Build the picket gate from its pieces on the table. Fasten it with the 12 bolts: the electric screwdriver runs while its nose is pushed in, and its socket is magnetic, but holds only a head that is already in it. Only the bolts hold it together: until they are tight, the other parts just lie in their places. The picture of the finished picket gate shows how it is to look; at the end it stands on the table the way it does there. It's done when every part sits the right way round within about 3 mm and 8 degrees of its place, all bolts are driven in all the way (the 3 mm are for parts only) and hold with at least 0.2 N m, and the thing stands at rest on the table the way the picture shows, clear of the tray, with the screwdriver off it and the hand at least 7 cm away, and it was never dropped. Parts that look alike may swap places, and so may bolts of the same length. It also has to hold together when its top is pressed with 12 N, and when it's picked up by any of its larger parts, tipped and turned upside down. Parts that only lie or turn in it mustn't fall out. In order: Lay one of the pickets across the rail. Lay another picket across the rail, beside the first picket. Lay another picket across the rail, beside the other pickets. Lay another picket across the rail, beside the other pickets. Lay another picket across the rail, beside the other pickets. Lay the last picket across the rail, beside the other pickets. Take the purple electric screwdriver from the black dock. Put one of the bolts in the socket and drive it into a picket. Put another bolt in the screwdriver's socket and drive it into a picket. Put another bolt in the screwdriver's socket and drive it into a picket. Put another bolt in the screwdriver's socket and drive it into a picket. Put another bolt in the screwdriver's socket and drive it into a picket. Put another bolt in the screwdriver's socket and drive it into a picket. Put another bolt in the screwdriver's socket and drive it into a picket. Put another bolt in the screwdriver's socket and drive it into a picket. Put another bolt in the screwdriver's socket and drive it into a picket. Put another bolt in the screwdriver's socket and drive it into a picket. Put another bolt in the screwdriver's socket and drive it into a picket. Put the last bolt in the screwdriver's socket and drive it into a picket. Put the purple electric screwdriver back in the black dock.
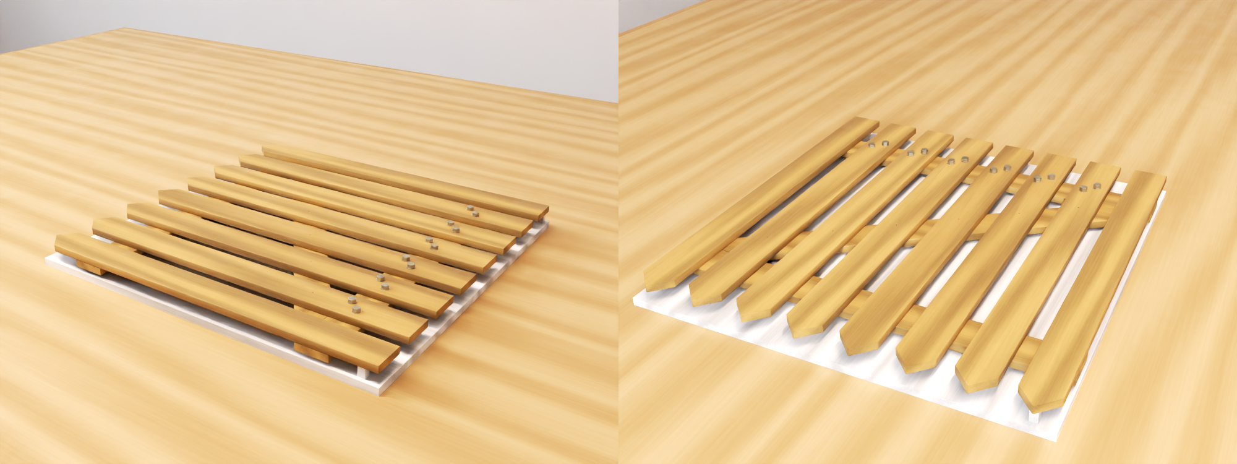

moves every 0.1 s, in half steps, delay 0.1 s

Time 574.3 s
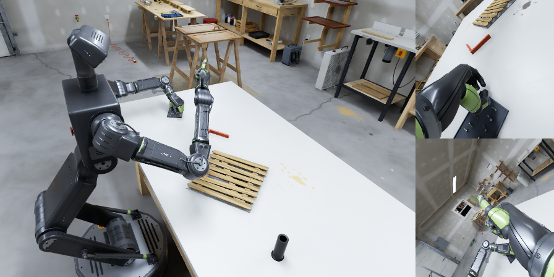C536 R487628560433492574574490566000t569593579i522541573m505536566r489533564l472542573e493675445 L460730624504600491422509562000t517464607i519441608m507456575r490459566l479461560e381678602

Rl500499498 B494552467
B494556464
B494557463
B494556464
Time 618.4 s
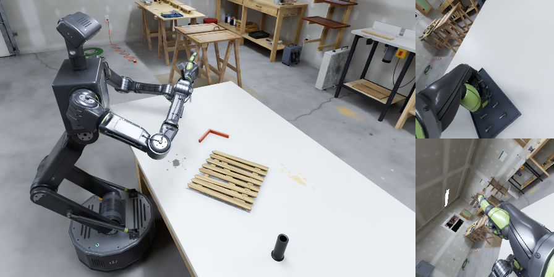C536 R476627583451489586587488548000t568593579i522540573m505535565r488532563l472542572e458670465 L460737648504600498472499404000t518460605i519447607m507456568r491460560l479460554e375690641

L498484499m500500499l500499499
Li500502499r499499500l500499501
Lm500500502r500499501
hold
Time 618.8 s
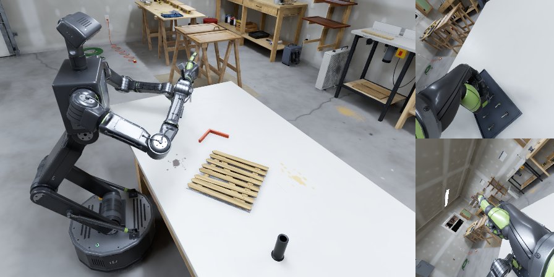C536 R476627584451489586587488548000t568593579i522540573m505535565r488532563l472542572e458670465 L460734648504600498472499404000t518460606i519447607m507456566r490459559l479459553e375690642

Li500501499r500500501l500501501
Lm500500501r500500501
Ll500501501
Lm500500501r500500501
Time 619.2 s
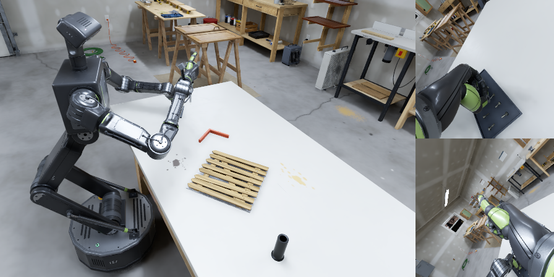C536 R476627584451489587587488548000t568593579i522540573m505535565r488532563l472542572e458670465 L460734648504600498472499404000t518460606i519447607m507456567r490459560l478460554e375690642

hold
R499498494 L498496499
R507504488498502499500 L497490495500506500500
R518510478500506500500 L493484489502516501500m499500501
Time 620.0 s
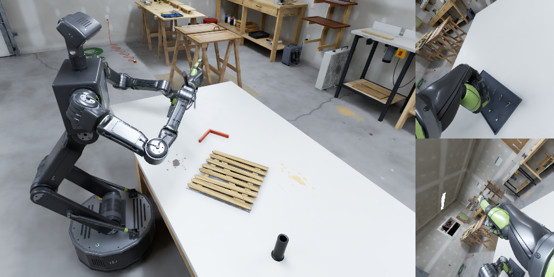C536 R486634575458490590591488541000t568593579i522540573m505535565r488532563l472542572e455673458 L458728644503600498450500413000t518460606i519447607m506456569r490459561l478460555e370685647

R549532450500512500500 L487464479502540501500
R549532450500512497500 L485466477500538500500
R547534448500512497500m500502494 L485464477500538500500e474458528
R546534450500512500500 L487464479500538500500
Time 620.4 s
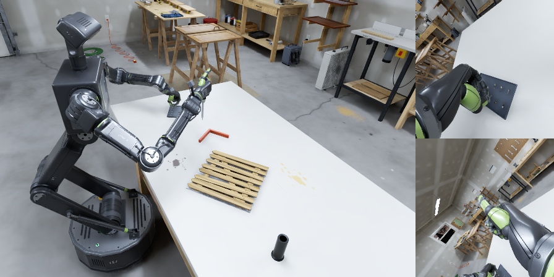C536 R497642564466490594594487532000t568593579i522540573m505535565r488532562l472542572e450680454 L455721640502600498427500431000t518460606i519447607m506456569r490459561l479460556e364678652

R546532450500512500500 L487464479500540500500i500502499
R548532451500512500500i500501495 L485464477500540500500
R548532451500512500500 L487464479500538500500
R546532450500512500500 L487464479500538500500
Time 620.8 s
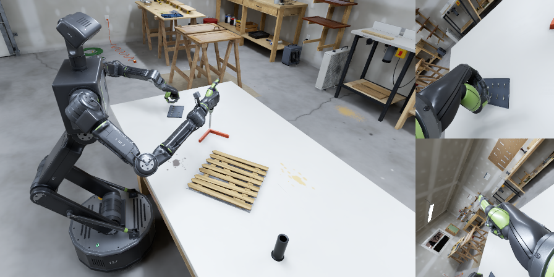C536 R508649554475489596596488524000t568593579i522540573m505534565r488532562l472541572e445685453 L452714635501600498411500455000t518460606i519447607m506456569r490459561l479460556e359669657

R546534450498512499500 L485466477500538500500t499500500
R549534450498512499500 L485466477502538501500
R549534450500512500500 L485466477502538501500
R547534448500512500500 L485464480500540500500
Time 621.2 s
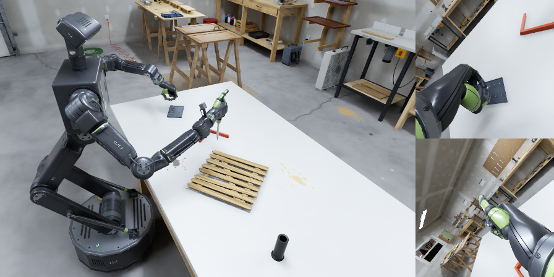C536 R519657544483489598598487515000t568593579i522540573m505534565r488532562l472541572e442690454 L450707631500600499402500483000t517460606i519447607m506456569r490459561l479460556e355660660

R547534448500514500500 L485464477500540500500t500499500
R549530450498514499500 L485464477500538500500
R548532451497512500500 L487464479500538500500
R549532450500512500500 L485464480500538500500
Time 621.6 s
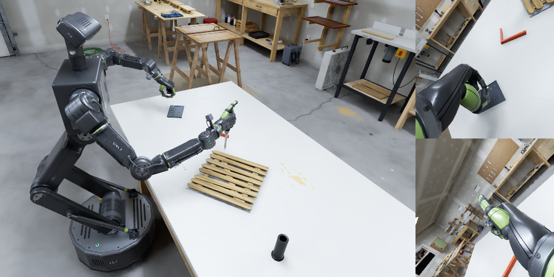C536 R531665533493490599599487506000t568593579i522540573m505534565r488532562l472541572e441692457 L447700626500600499401500512000t517460606i519447607m506456569r490459561l479460556e353653661

R545530454500512500500 L485466480500536500500
R539526459498510499500e509494508 L487472481500532500500
R527518470498508499500 L490478487500524500500
R516510480 L494486492500514500500
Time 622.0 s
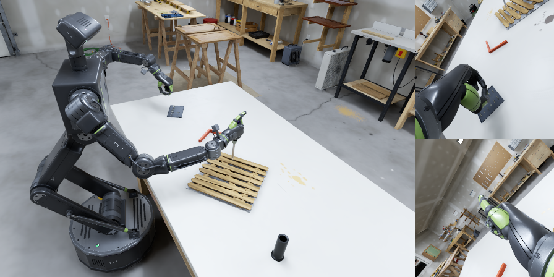C536 R539671525499489599599487499000t568593579i522540573m505534564r488532562l472541572e442691459 L445695623500600500406500533000t517460606i519447607m506456569r490459561l479460556e352650662

R505502491499502502500 L495492496
R500498497
hold
hold
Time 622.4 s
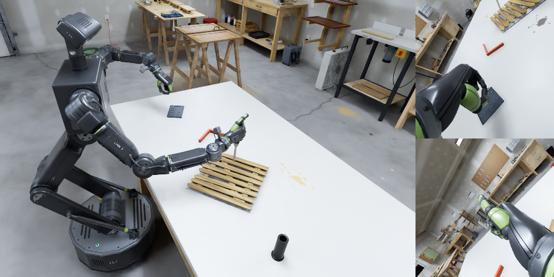C536 R541672524501489599599488498000t568593579i522540573m505534564r488532562l472541572e443691460 L444693622500600500407500537000t517460606i519447607m506456569r490459561l479460556e352649662

hold
B501495503
B502484510
B504471519
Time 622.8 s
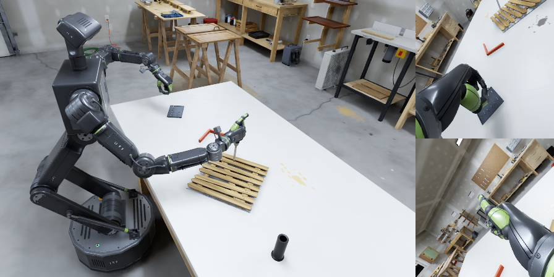C536 R541672525500490599599488499000t568593579i522540573m505534564r488532562l472541572e445691458 L444694622500600499406500535000t517460606i519447607m506456569r490459561l479460556e352650659

L502496488502502501500 B506459527
B508449533
B510443537
L498498499 B511439540
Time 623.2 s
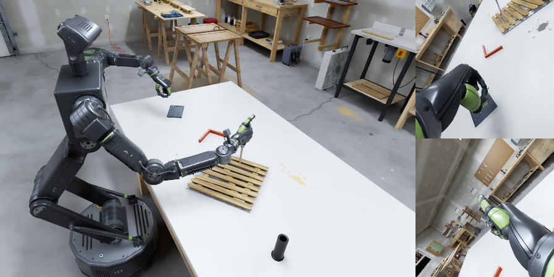C536 R548672521492489599599488507000t568593579i522540573m505534564r488532562l472541572e455691450 L443693610499600500404499529000t517460606i519447607m506456569r490459561l479460556e350651645

B511439541
B510441539
B509447535
B507455529
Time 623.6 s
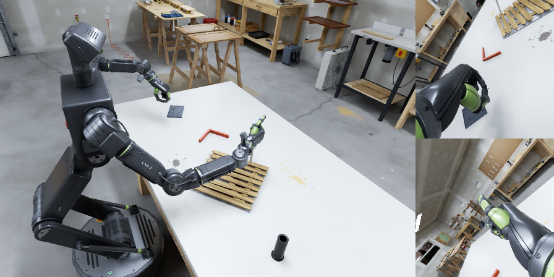C536 R560672519479489597597488520000t568593579i522540573m505534564r488532562l472541572e479691436 L444693594499600500401499516000t517460606i519447607m506456569r490459561l479460556e346650613

B505466522
B503478515
hold
hold
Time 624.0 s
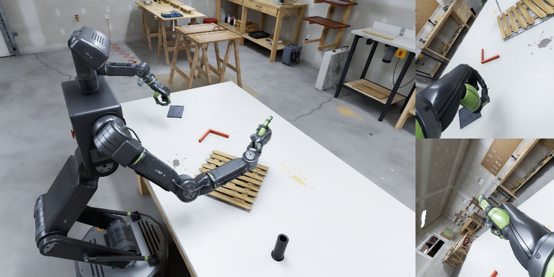C536 R565672518474489596596488524000t568593579i522540573m505534564r488532562l472541572e487691432 L445693588499600500401499511000t517460606i519447607m506456569r490459561l479460556e346650602

hold
hold
hold
hold
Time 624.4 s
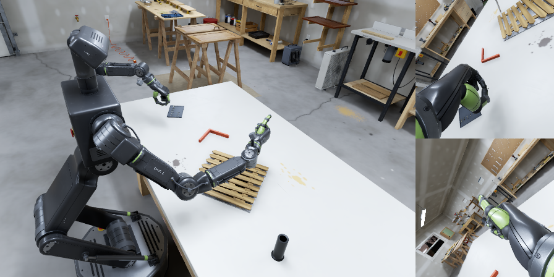C536 R564672520474490596596488524000t568593579i522540573m505534564r488532562l472541572e487691432 L444694589499600499401499511000t517460606i519447607m506456569r490459561l479460556e346650602

hold
Lt501499500
hold
hold
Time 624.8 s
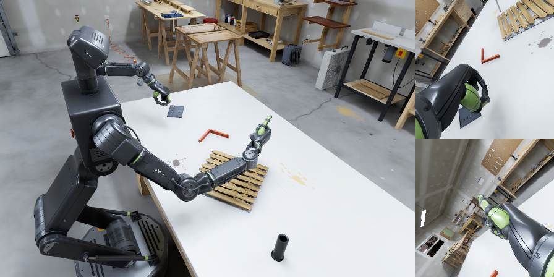C536 R564672519475489596596488524000t568593579i522540573m505534564r488532562l472541572e487691432 L445694588499600499401499512000t518460606i519447607m506456569r490459561l479460556e346650602

hold
hold
R501502496
R501510493
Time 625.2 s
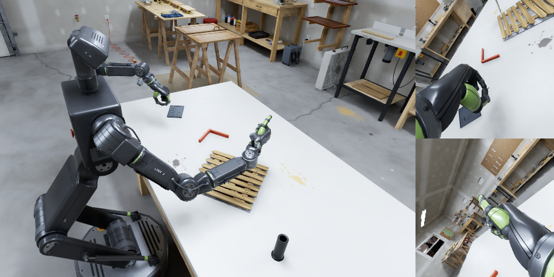C536 R564672519475489596596488524000t568593579i522540573m505534564r488532562l472541572e487691432 L445694588499600499401499511000t518460606i519447607m506456569r490459561l479460556e346650602

R501514493
R501516493
R501514493
hold
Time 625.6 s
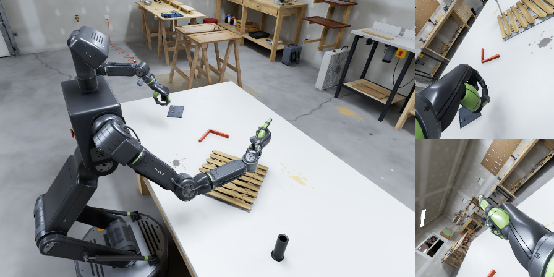C536 R565676518475489596596488524000t568593579i522540573m505534564r488532562l472541572e486692432 L445694588499600499401499511000t518460606i519447607m506456569r490459561l479460556e346650602

R498502499
R498500499
R498500499
hold
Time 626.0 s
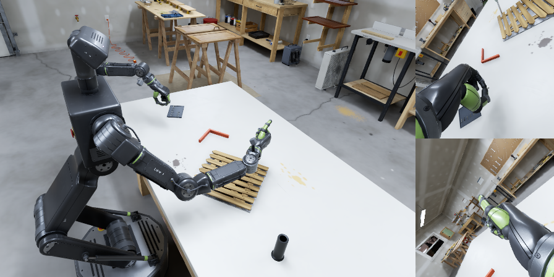C536 R565677518475489596596488524000t568593579i522540573m505534564r488532562l472541572e486692433 L445694588499600499401499511000t518460606i519447607m506456569r490459561l479460556e346650602

hold
Lt499499500
hold
hold
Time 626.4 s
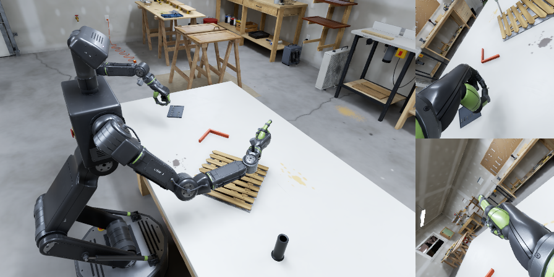C536 R565677518475489596596488524000t568593579i522540573m505534564r488532562l472541572e486692433 L445694588499600499401499511000t518460607i519447607m506456569r490459561l479460556e346650602

Lt500499499
hold
hold
hold
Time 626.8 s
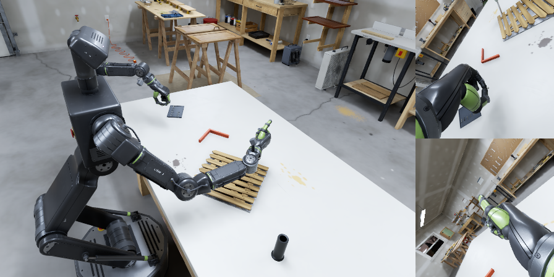C536 R565677518475489596596488524000t568593579i522540573m505534564r488532562l472541572e486692433 L445694588499600499401499511000t517460607i519447607m506456569r490459561l479460556e346650602

hold
hold
hold
hold
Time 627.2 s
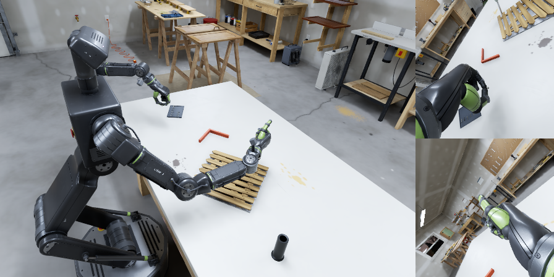C536 R565677518475489596596488524000t568593579i522540573m505534564r488532562l472541572e486692433 L445694588499600499401499511000t517460606i519447607m506456569r490459561l479460556e346650602

hold
hold
Rr500502496
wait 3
R498498496
R498502496
R499504494
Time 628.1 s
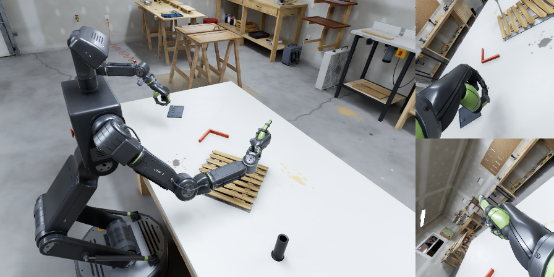C536 R565677518475489596596488524000t568593579i522540573m505534564r489532562l472541572e486692433 L445694588499600499401499511000t517460606i519447607m506456569r490459561l479460556e346650602

hold
hold
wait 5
Lt501499499
hold
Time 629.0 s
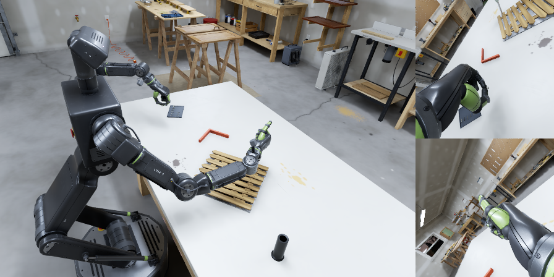C536 R565678518475489596596488524000t568593579i522540573m505534564r489532562l472541572e485692433 L445694588499600499401499511000t517460606i519447607m506456569r490459561l479460556e346650602

hold
hold
hold
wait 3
R497502497
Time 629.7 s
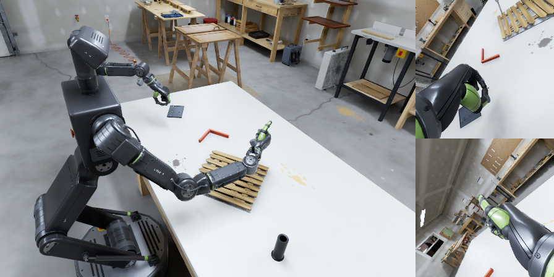C536 R565678518475489596596488524000t568593579i522540573m505534564r489532562l472541572e485692433 L445694588499600499401499511000t518460606i519447607m506456569r490459561l479460556e346650602

R497506497
R497506497
R498502499
R498504499
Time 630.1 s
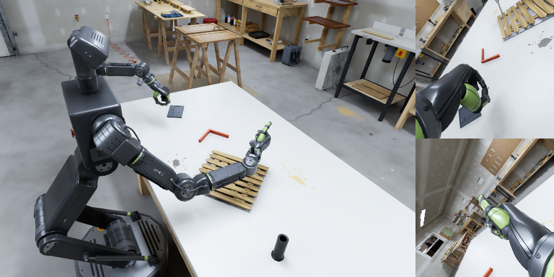C536 R565680517475489596596488524000t568593579i522540573m505534564r489532562l472541572e485693433 L445694588499600499401499511000t518460606i519447607m506456569r490459561l479460556e346650602

R498506499
R497508497500502500500
R497508497
R500510497
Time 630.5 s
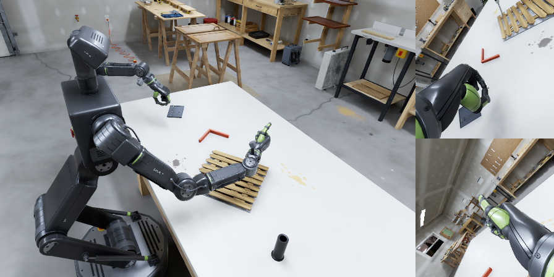C536 R564681517475489596596487524000t568593579i522540573m505534564r489532562l472541572e485693434 L445694588499600499401499512000t518460606i519447607m506456569r490459561l479460556e346650602

R501496498
hold
hold
hold
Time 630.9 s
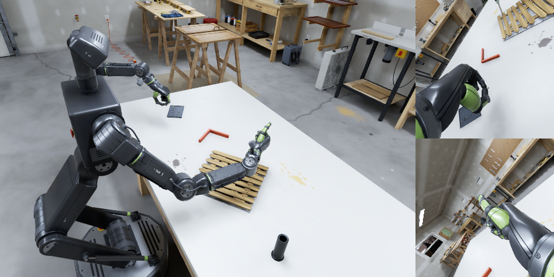C536 R565681518475490596596487523000t568593579i522540573m505534564r489532562l472541572e485693434 L445694589499600499401499511000t518460606i519447607m506456569r490459561l479460556e346650602

hold
R497498497
hold
hold
R498498499500500500500
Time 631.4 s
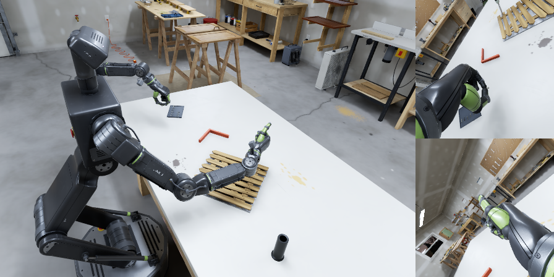C536 R564681518475490596596487523000t568593579i522540573m505534564r489532562l472541572e484693434 L445694588499600499401499511000t518460606i519447607m506456569r490459561l479460556e346650602

hold
hold
R500498497
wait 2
Lt499499500
hold
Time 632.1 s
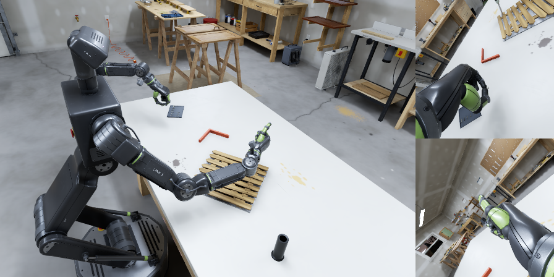C536 R565681518475490596596487523000t568593579i522540573m505534564r489532562l472541572e485693434 L445694589499600499401499511000t518460606i519447607m506456569r490459561l479460556e346650602

hold
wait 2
R498502499
R498504499
R498506499
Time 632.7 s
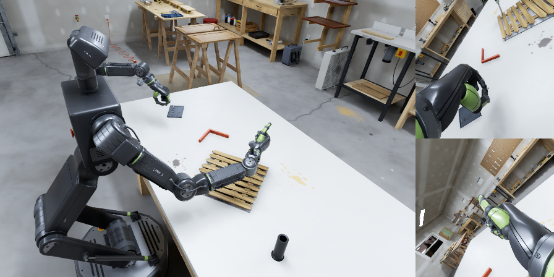C536 R565681518475490596596487523000t568593579i522540573m505534564r489532562l472541572e485693434 L445694588499600499401499511000t517460607i519447607m506456569r490459561l479460556e346650602

R498508499
R498508499
R498508499 Lt501498499
hold
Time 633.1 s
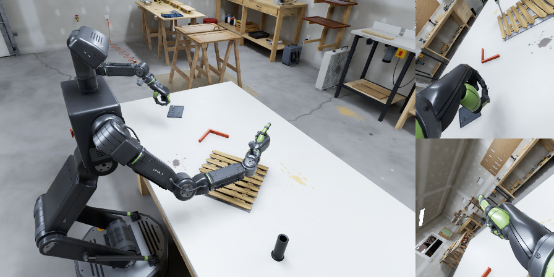C536 R564681518475490596596487523000t568593579i522540573m505534564r489532562l472541572e485693434 L445694589499600499401499512000t517460607i519447607m506456569r490459561l479460556e346650602

R498506499
hold
hold
Re489510522
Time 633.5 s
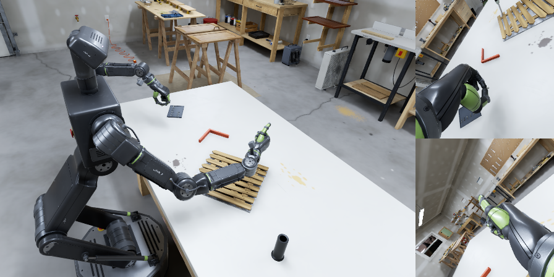C536 R564682518475491596596487523000t568593579i522540573m505534564r489532562l472541572e485693434 L445694589499600499401499511000t518460607i519447607m506456569r490459561l479460556e346650602

hold
R498508499
R498508499r500502496
R497508497
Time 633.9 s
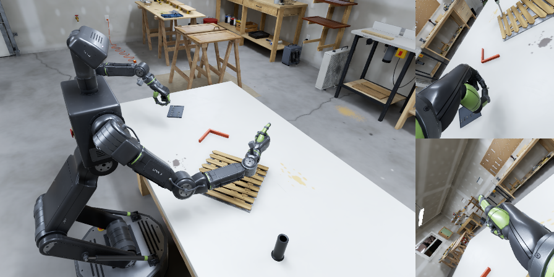C536 R564682518475491596596487524000t568593579i522540573m505534564r489532562l472541572e484694437 L445694589499600499401499511000t518460607i519447607m506456569r490459561l479460556e346650602

hold
R500508497
R500508497
hold
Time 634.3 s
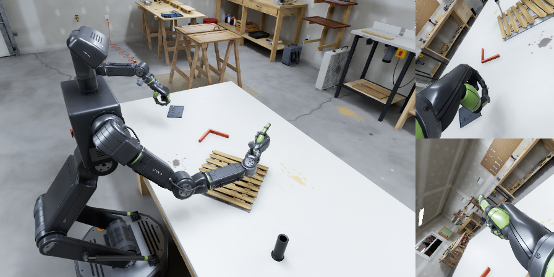C536 R564682518475491596596487524000t568593579i522540573m505534564r489532561l472541572e484694437 L444694589499600499401499511000t518460607i519447607m506456569r490459561l479460556e346650602

R497510497
hold
hold
R500508497
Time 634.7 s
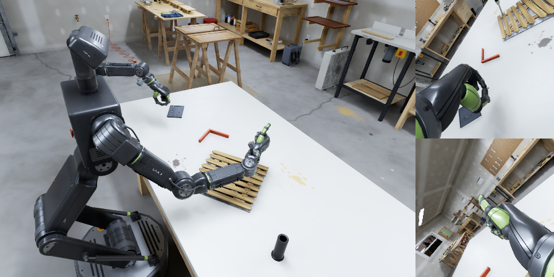C536 R564682518475491596596487524000t568593579i522540573m505534564r489532561l472541572e483694437 L444694589499600499401499511000t518460607i519447607m506456569r490459561l479460556e346650602

hold
R500510497
hold
hold
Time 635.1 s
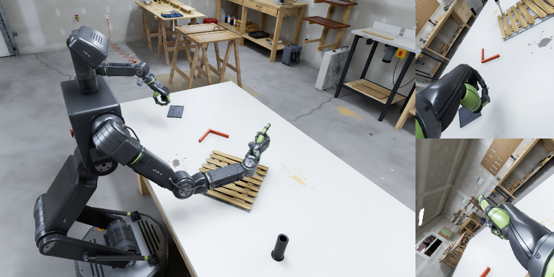C536 R564682518475491596596487524000t568593579i522540573m505534564r489532561l472541572e483694437 L444694589499600499401499511000t518460607i519447607m506456569r490459561l479460556e346650602

hold
hold
Lt500498499
R498510496
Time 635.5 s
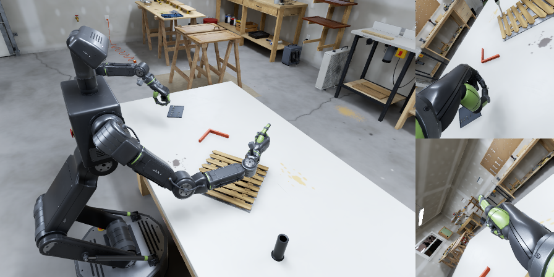C536 R564682518475491596596487524000t568593579i522540573m505534564r489532561l472541572e483694437 L444694589499600499401499511000t518460607i519447607m506456569r490459561l479460556e346650602

hold
hold
R498510499
Rm500503494
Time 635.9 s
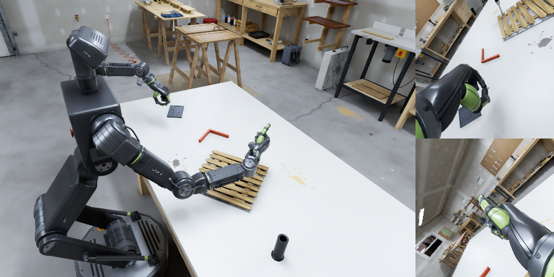C536 R564683518475491596596487524000t569593579i522540573m505534564r489532561l472541572e483694437 L444694589499600499401499511000t518460607i519447607m506456569r490459561l479460556e346650602

hold
Li500501500
R500510497
hold
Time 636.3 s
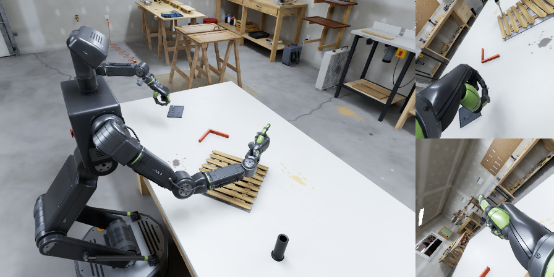C536 R564683518475491596596487524000t569593579i522540573m505534563r489532561l472541572e483694437 L444694589499600499401499512000t518460606i519447608m506456569r490459561l479460556e346650602

Li500502499
hold
hold
R498510496
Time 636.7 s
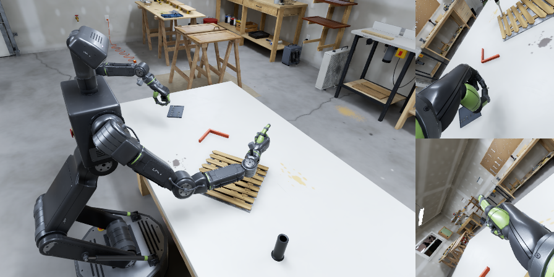C536 R564683518475491596596487524000t569593579i522540573m505534563r489532561l472541572e483694437 L444694589499600499401499511000t518460606i519447608m506456569r490459561l479460556e346650602

hold
hold
R500510497
Ri500501495r500502496
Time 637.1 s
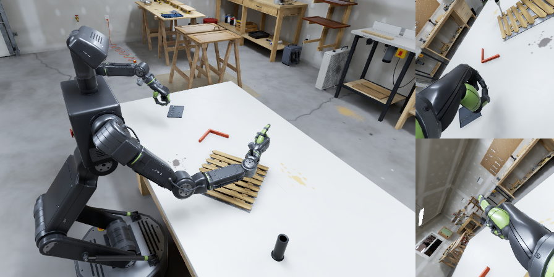C536 R564683518475491596596487524000t569593579i522540572m505534563r489532561l472541572e483694437 L444694589499600499401499511000t518460606i519447608m506456569r490459561l479460556e346650602

Rm500503495l500500498
hold
hold
hold
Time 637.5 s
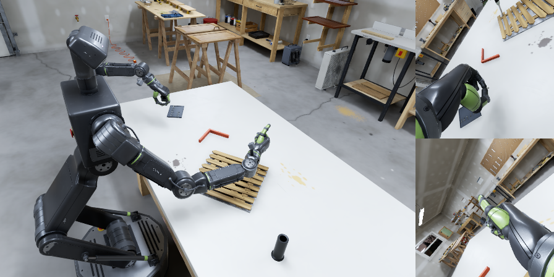C536 R564683518475491596596487524000t569593579i522540572m505533563r489531561l472541572e483694438 L444694589499600499401499511000t518460606i519447608m506456569r490459561l479460556e346650602

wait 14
Lt500499499
hold
hold
hold
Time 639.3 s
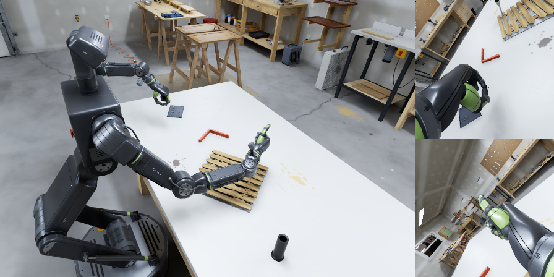C536 R564683518475491596596486524000t569593579i522540572m505533563r489531561l472541572e483694438 L444694589499600499401499511000t518460606i519447608m506456569r490459561l479460556e346650602

hold
Lt500499500
R498502496
R499478494
